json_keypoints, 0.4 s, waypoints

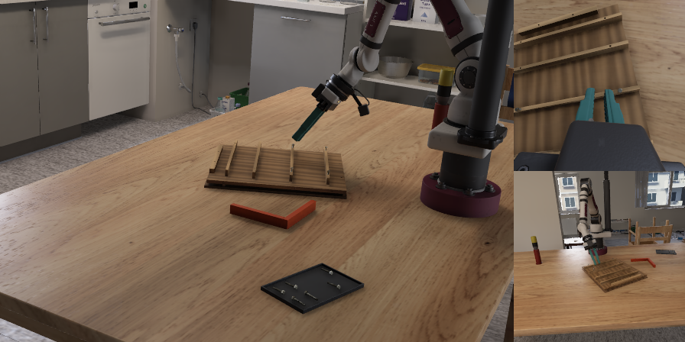R 409 -7 75, 49 31 -81, 20 -95 -24, 13. Camera -309 1556 567, 44 -84 -32, -87 -49 6
{"arm": {"points": [349.8, -44.2, 173.1, 405.8, 8.2, 79.4, 412.4, -23.2, 71.6]}}

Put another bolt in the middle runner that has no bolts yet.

{"arm": {"points": [420.5, 62.0, 167.8, 469.1, 144.2, 93.3, 474.0, 117.6, 74.4]}}
